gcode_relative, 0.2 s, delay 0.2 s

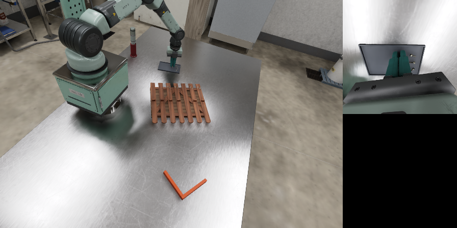R 212 507 18, 0 0 -100, 90 44 0, 6. Camera 527 -560 773, -16 64 -75, 92 37 12

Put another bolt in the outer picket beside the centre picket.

G91 G1 X-0.4 Y-7.1 Z11.7 A1.6 B1.1 C4.6 S0.0
